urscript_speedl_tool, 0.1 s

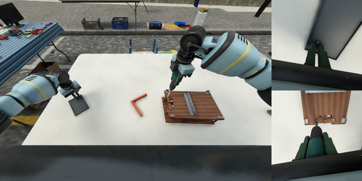R 204 364 354, 2 100 0, 17 0 -99, 33. L -424 586 402, 2 100 2, -67 2 -75, 8. Base. Camera 606, 0 78 62, 100 0 0

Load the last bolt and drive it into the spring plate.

speedl(in_tool([0.000, 0.000, 0.000, 0.00, 0.00, 0.00]), a=5) # right
rq_move(255) # right
speedl(in_tool([-0.005, 0.002, 0.006, -0.05, 0.01, 0.00]), a=5) # left
rq_move(234) # left
set_base([0.000, 0.000, 0.00])
